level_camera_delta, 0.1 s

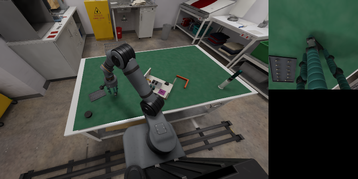R -185 691 474, -1 100 0, 100 1 -6, 56. Base. Camera 728, 0 80 60, 100 0 0

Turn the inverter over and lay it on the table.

R505491499500499513493 B500500500
